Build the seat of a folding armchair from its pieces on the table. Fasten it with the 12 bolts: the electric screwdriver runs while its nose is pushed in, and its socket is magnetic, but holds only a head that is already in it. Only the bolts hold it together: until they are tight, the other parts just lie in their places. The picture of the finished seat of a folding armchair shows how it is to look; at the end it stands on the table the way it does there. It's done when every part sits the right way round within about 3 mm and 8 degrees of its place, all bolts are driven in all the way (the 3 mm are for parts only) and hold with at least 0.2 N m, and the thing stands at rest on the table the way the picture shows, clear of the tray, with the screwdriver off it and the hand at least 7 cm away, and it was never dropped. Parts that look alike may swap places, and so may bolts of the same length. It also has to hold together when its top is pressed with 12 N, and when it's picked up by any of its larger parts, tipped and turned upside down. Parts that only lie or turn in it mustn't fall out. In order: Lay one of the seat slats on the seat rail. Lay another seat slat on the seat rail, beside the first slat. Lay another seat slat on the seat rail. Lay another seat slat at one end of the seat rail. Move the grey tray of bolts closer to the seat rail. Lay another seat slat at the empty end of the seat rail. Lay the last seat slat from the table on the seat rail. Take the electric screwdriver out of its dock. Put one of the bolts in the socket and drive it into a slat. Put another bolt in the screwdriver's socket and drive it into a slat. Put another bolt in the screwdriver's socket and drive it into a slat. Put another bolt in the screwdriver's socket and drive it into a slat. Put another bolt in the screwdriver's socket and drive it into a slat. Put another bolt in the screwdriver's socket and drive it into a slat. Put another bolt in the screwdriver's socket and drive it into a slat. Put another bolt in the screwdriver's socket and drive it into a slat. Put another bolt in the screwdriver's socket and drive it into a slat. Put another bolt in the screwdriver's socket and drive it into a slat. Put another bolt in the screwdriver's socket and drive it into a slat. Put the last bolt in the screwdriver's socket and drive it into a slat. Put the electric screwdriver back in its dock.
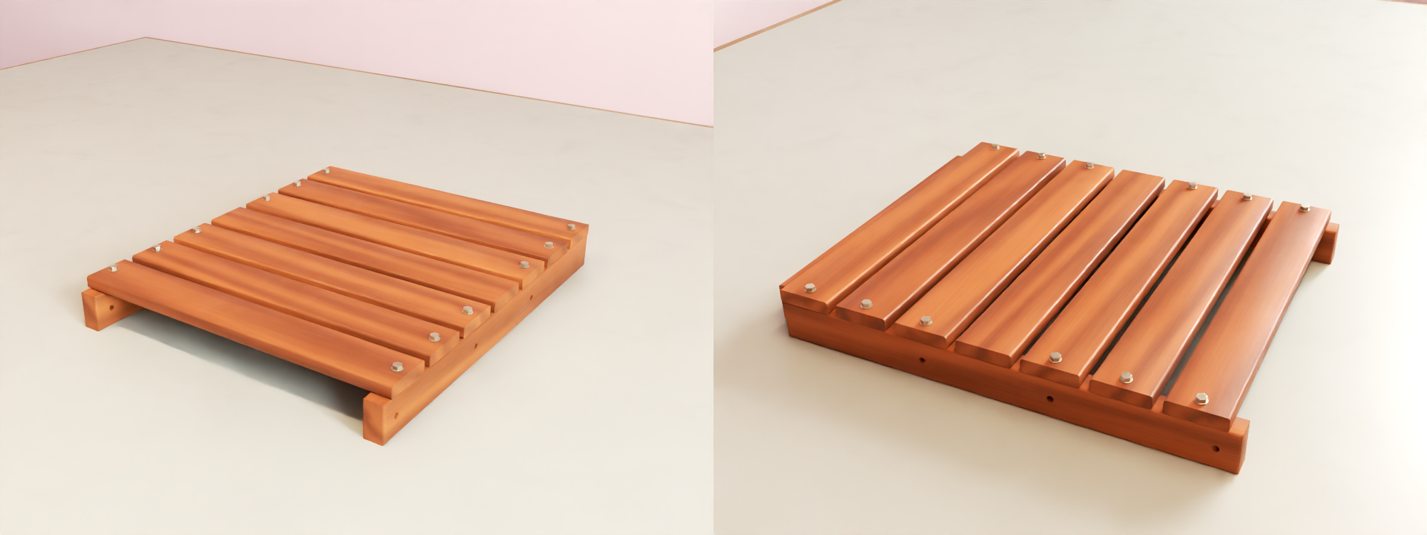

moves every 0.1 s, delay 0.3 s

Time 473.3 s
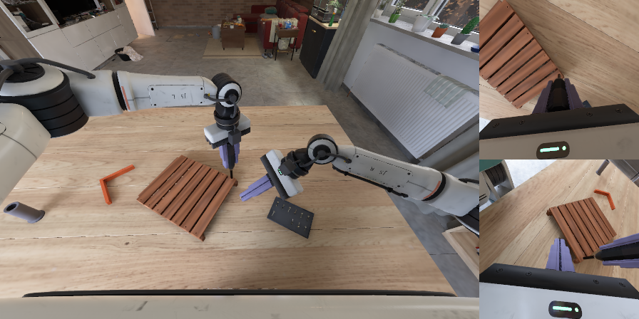C550 R502618313429570494467475591002e613568276 L495615343500600498583501556029e431532306 E500550

R473518524488519518500 L499505500
R473532519493512510500
R474540512e471527501
R475536508
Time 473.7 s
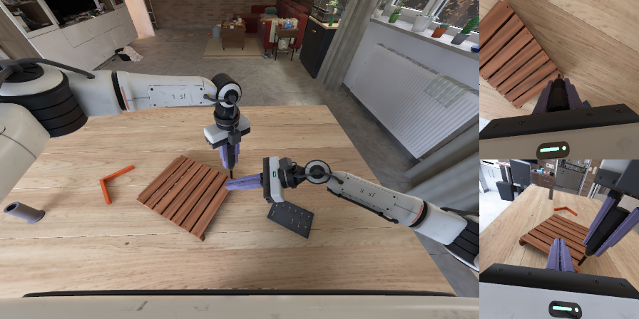C550 R491617323409539513512496599002e612581267 L494615343500600499583501556029e431532306 E500550

R475527506
R481517504
R489511502
R496507501 L500505500
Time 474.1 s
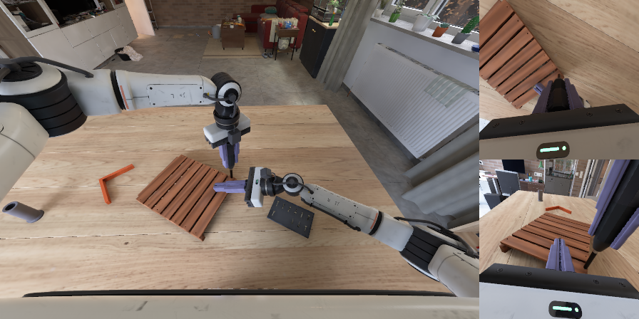C550 R479630328407533518519501598002e599593267 L494614342500600498583501556029e431532306 E500550

R499505500
R500506500
R500508500
hold
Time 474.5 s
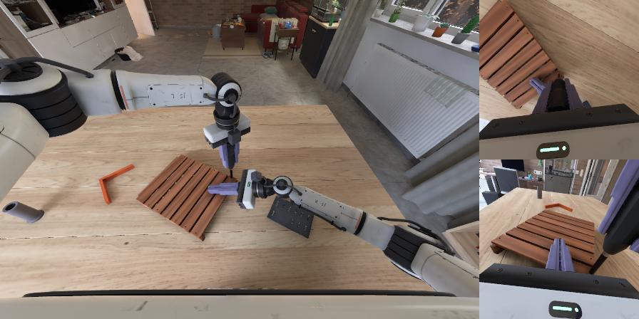C550 R475635329408534518519500598002e592595268 L494614343500600498583501556029e431532306 E500550

hold
L499505500
hold
hold
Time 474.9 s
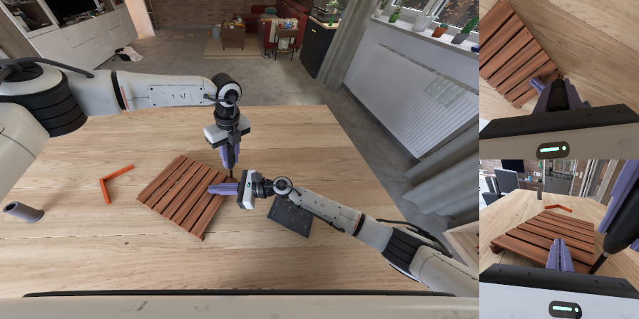C550 R474635329407533518519500598002e591596268 L494614343500600499583501556029e431532306 E500550

hold
hold
L500505501
hold
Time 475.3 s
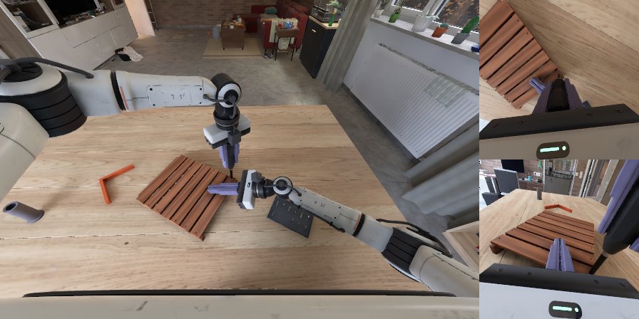C550 R474635329407533518519500598002e591596268 L494614343500600499583500556029e431532306 E500550

L500505500
hold
hold
hold
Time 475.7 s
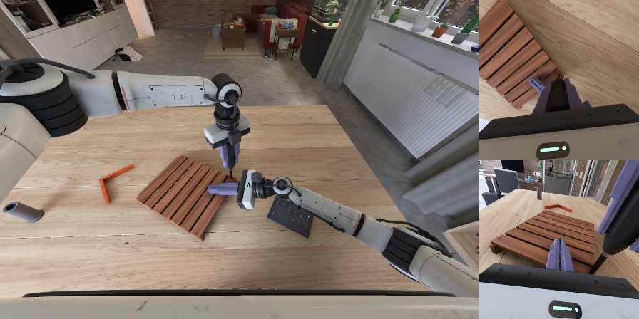C550 R474635329407533518519500598002e591596268 L494615343500600499583501556029e431532306 E500550

hold
L499505501
hold
hold
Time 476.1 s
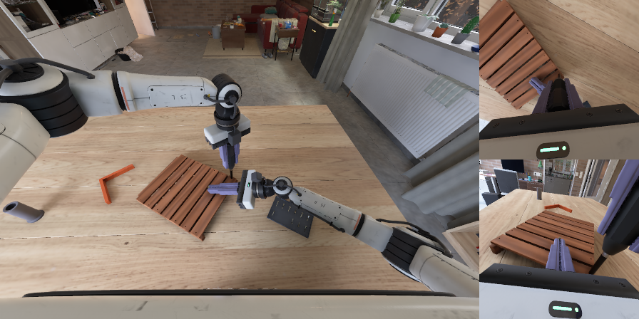C550 R474635329407533518519500598002e592596268 L494615343500600499583501556029e431532306 E500550

L500506501
hold
L500505500
hold
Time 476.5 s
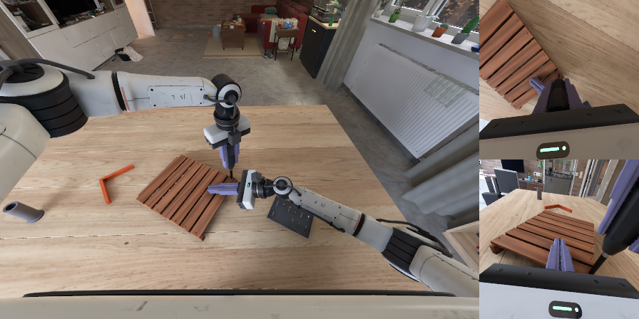C550 R474635329407533518519500598002e592596268 L494615343500600499583501556029e431532306 E500550

L499505500
hold
hold
L500506500
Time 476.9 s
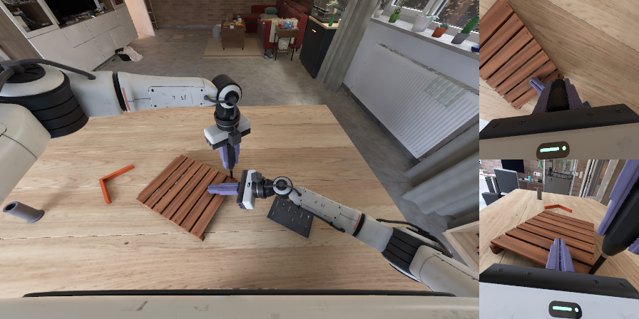C550 R474635329407533518519500598002e592596268 L494615343500600499583501556029e431532306 E500550

hold
hold
hold
hold
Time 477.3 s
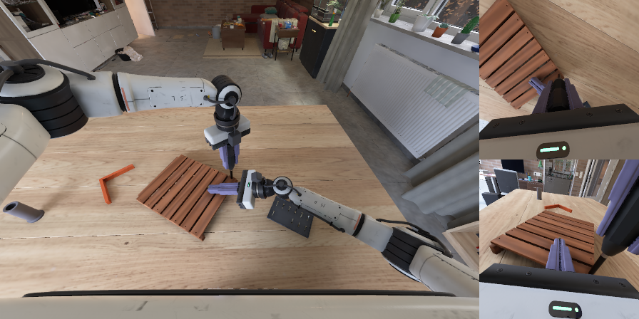C550 R474635329407533518519500598002e591596268 L494615343500600499582501557029e431532306 E500550

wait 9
L499503500
L499498500
R501508499 L499493500
L499490500
L496483498
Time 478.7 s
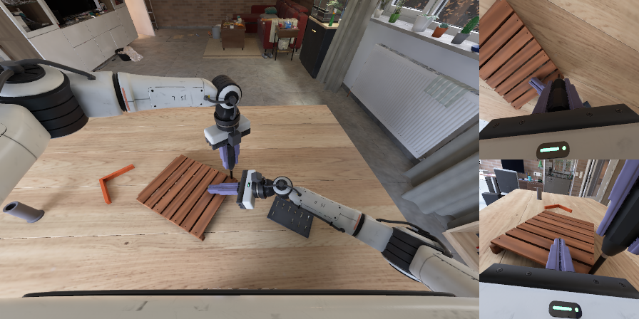C550 R474635329407533518519500598002e591596268 L494615343500600499583501556029e431532306 E500550

L491480493
R501506499 L484476487
R501500499499500499500 L477468482
R501492499500500502500 L473467478
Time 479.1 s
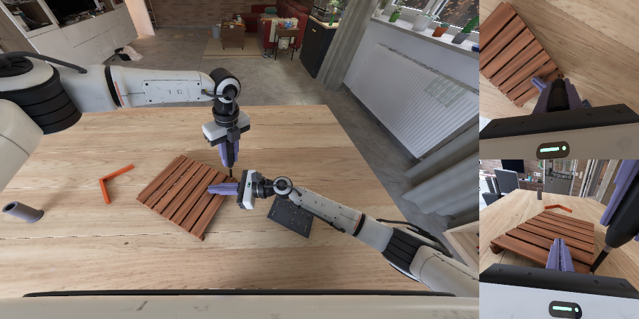C550 R474635329407532518519500598002e592596267 L494610342500600499583500556029e429530306 E500550

R501482499502500509500 L471476475
R501480499502500514500 L474488477
R502485500502500514500 L481499484
R502491501502500511500 L490505491
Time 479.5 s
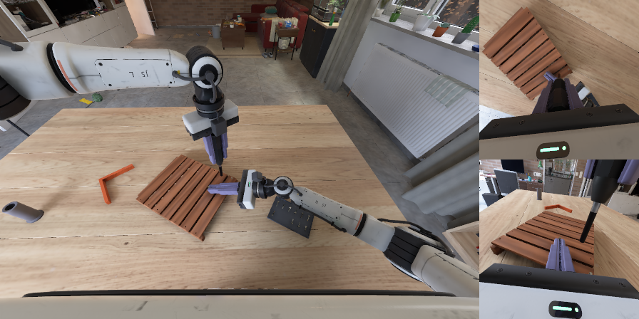C550 R475633329407532518519500598002e593596267 L484598334501600500583500556029e417522301 E500550

L497504496
hold
hold
L500500500
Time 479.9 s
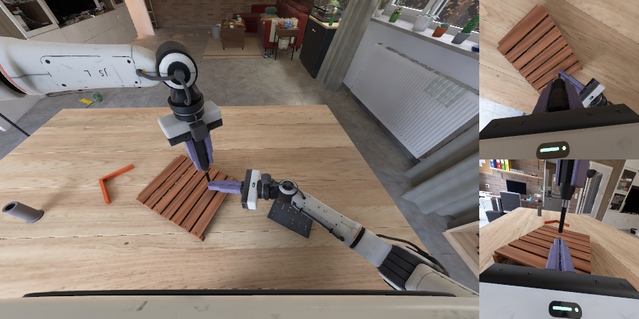C550 R475626329403513519519501598002e588603259 L476596327500600499583500556029e407521297 E500550

hold
hold
hold
hold
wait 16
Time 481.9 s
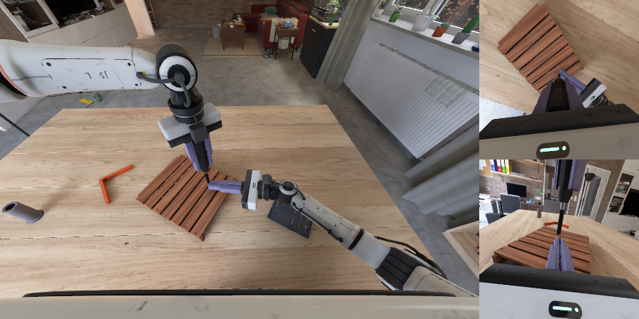C550 R475626329403512519519501598002e588603258 L476597327500600499583501556029e407521297 E500550

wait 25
L500500501
L499502504
L499504504
R500499500 L500504502
L500502500e501497500
L500501500
L500501500
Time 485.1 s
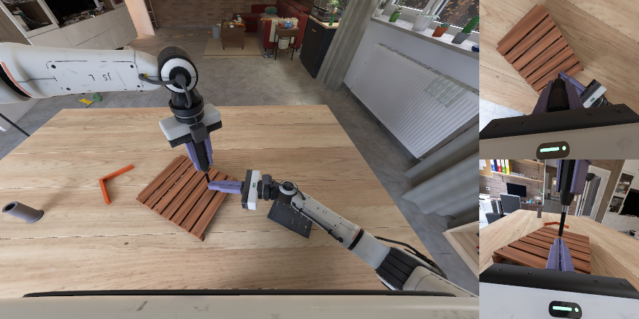C550 R475626329403512519519501598002e588603258 L475598328500600499583501556029e407522297 E500550

L500501500
L500501500
L500501500
R500499500501500501500 L500502500
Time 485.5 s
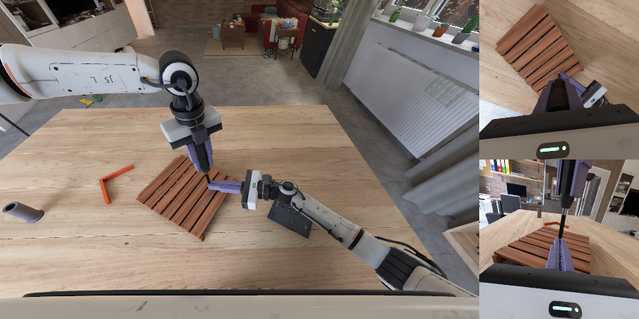C550 R475626329403512519519501598002e588603258 L475599328500600499583500556029e408522297 E500550

hold
L500502500500512500500
L501501500500531500500
R500498500500500501500 L501501500501542500500
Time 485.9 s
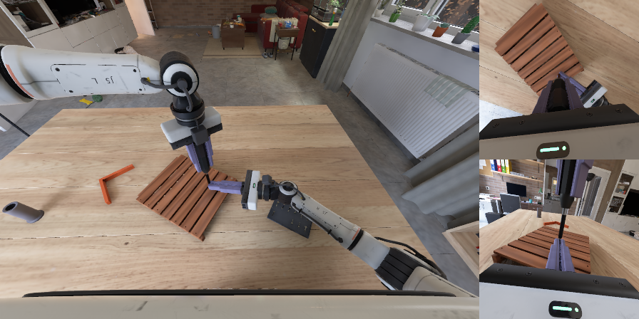C550 R475627329403512519519500598002e588603258 L475600328500600499583501556029e408522297 E500550

R500498500 L501502499501545500500
L500502499500546500500
L500502500500546500500
L501502500500545500500e500502500
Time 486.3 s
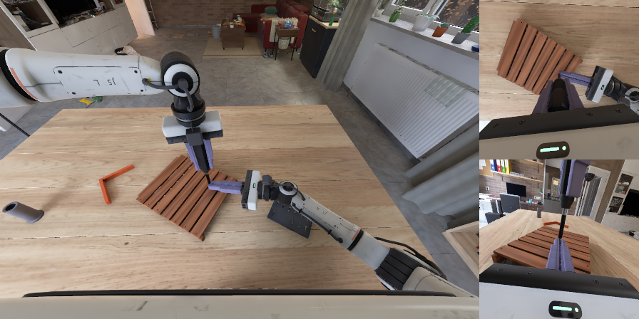C550 R475627329403512519519500598001e588603258 L476600328500600499598500520029e408523298 E500550

L501502500500545500500
L501501499500546500500
L501502499500546500500
L501502499500545500500
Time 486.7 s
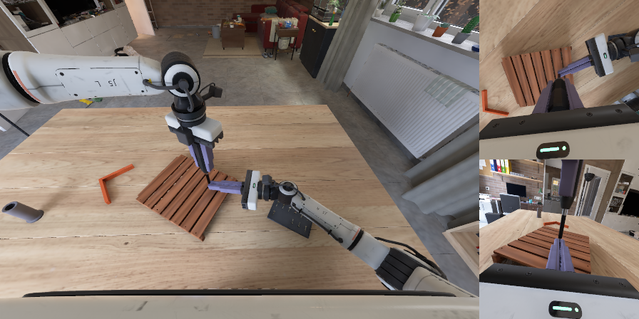C550 R475627329403512519519500598001e588603258 L476600328499600499588500453029e408524298 E500550

L500502499500543499500
L500502499500529499500
L500501499500508500500
L501501500500497500500
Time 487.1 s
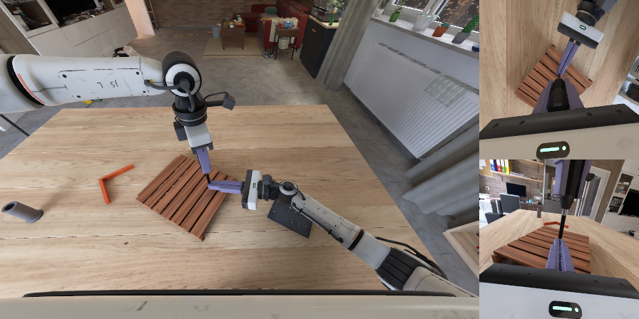C550 R475626329403512519519500598001e588603258 L476600328499600500530500404029e408526298 E500550

L501502500500494500500e501497500
L500502500500493500500
L500501499500493500500
L500502499500493500500
